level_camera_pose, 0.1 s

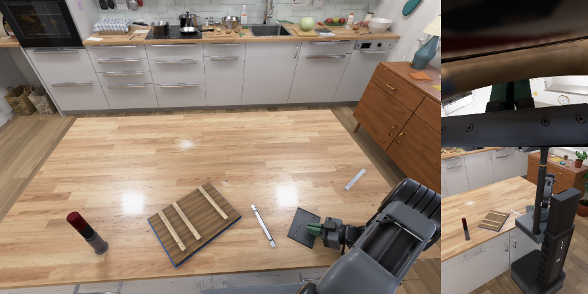R 353 801 396, -75 49 44, -51 0 -86, 5. Base. Camera 829, 0 68 73, 100 0 0
R588700349425549544449500414005 B500500500

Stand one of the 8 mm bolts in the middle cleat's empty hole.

R588696349425549544449500414000
